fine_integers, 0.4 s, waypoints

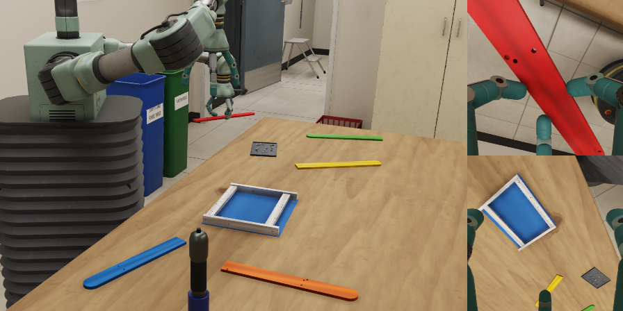R 421 -161 1112, 0 0 -100, 0 100 0, 142, tips 0 -82 147, 71 41 147, -71 41 147. L 521 601 807, 1 1 -100, 38 -93 -1, 47, tips 0 34 135, 26 -16 134, -25 -16 134. Base. Camera 326 -1582 1421, 11 94 -34, 99 -10 2
42148,-16143,111175,-28,-31376,17,14210,0,-8182,14668,7073,4072,14675,-7075,4072,14674,52150,60084,80718,-30745,-6054,-119,4653,0,3372,13494,2565,-1603,13387,-2504,-1620,13377,0,0,0

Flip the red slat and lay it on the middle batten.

42157,-16268,111149,-27,-31378,-11,14210,0,-8180,14669,7073,4070,14675,-7073,4070,14675,52135,60022,80704,-30733,-6047,-105,4265,0,3070,13477,2494,-1415,13373,-2525,-1388,13351,-17,-46,36
